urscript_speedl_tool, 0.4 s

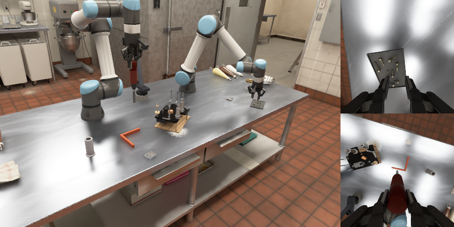R -173 344 1192, -1 100 1, -60 0 -80, 36. L 675 699 1668, 15 96 23, -82 -1 57, 34. Camera 775, 2 46 89, 100 -4 0

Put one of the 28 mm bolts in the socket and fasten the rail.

speedl(in_tool([0.000, 0.000, 0.000, 0.00, 0.00, 0.00]), a=5) # right
rq_move(254) # right
speedl(in_tool([0.000, -0.001, 0.021, 0.00, 0.00, 0.00]), a=5) # left
rq_move(221) # left
